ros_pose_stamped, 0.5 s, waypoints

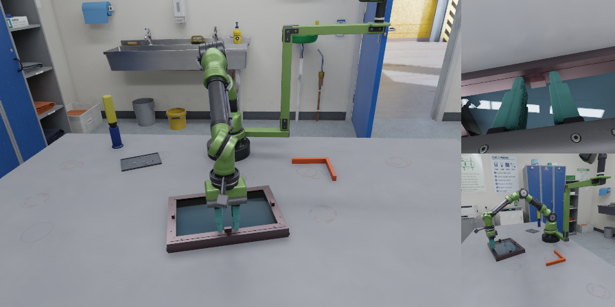R 503 71 53, 0 0 -100, 28 -96 0, 30. Camera 1145 189 581, -88 -14 -45, -14 99 -4
pose: {position: {x: 0.5035, y: 0.0708, z: 0.0533}, orientation: {x: -0.990, y: -0.140, z: 0.000, w: 0.002}}
gripper: {position: 0.0296}

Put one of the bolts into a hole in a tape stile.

pose: {position: {x: 0.4618, y: 0.0241, z: 0.0702}, orientation: {x: -0.988, y: -0.152, z: -0.001, w: 0.002}}
gripper: {position: 0.0683}
